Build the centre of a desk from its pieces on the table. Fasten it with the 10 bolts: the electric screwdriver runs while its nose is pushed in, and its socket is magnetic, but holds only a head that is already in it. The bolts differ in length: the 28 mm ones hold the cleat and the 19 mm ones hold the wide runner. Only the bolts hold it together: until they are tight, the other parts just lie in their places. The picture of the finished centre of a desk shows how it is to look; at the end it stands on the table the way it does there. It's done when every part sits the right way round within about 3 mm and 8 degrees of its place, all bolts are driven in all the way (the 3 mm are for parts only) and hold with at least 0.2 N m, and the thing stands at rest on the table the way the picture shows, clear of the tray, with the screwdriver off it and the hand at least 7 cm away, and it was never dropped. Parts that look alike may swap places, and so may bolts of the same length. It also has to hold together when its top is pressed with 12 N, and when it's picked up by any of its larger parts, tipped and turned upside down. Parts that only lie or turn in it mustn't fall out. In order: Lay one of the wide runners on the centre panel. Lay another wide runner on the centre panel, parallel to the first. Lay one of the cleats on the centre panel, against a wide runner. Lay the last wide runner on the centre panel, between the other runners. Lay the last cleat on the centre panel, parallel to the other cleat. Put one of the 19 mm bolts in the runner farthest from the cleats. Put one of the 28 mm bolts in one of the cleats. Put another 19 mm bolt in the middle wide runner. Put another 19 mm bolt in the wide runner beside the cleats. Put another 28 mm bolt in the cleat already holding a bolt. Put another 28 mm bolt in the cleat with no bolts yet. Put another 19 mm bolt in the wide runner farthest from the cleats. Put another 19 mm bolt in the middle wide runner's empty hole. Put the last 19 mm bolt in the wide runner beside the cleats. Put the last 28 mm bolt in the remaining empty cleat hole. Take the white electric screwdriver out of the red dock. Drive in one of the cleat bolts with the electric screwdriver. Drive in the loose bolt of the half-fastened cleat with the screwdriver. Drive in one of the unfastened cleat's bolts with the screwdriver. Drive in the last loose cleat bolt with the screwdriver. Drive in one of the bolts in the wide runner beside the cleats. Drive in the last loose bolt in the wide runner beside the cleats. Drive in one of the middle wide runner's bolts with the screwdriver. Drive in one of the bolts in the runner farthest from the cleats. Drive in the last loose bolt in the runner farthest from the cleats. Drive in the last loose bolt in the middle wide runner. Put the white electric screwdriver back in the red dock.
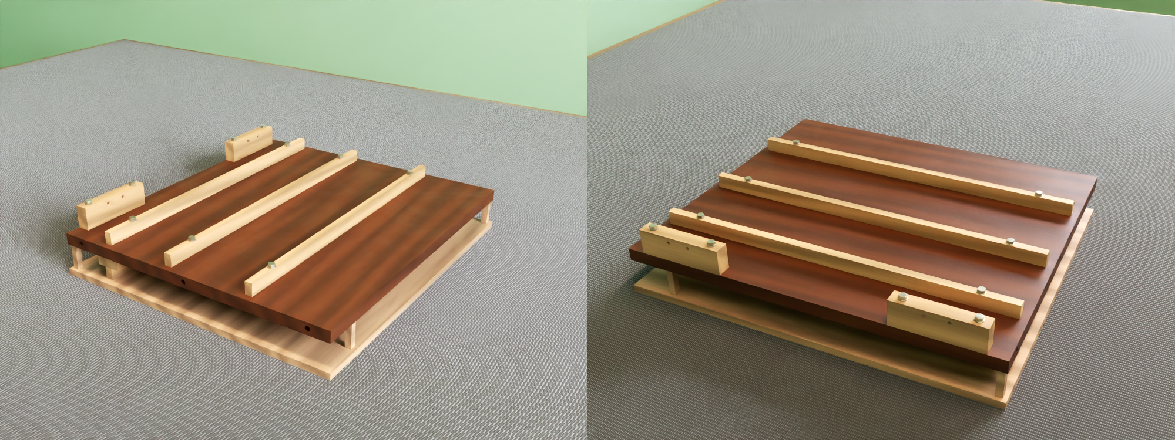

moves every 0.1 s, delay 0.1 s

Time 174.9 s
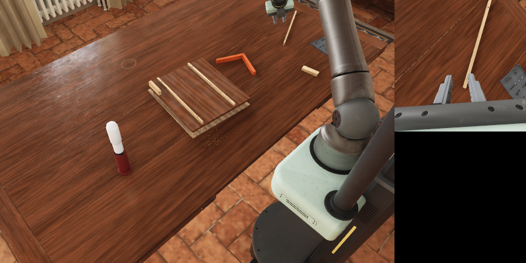C550 R602715592523591535597477496029e604626489

R523509511502515510500
R521514511502515510503
R519519510502514509500
R516522509501512508495
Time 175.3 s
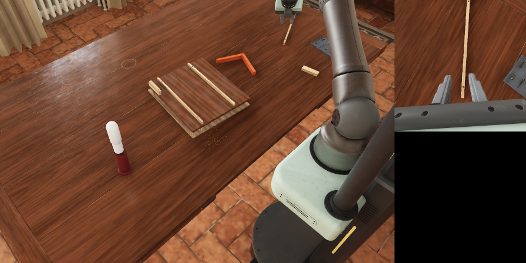C550 R612720596516593533596493473032e611633492

R512522506501509506500
R508520503501506504500
R504517501
R502513501
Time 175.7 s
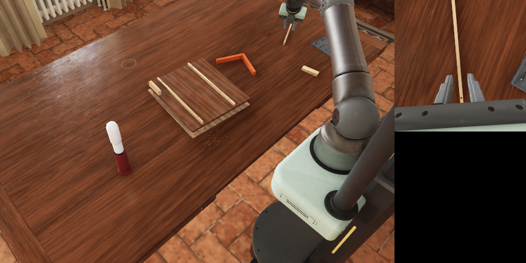C550 R616729599513594532592501461027e615641495

R501508501500500500500
hold
hold
hold
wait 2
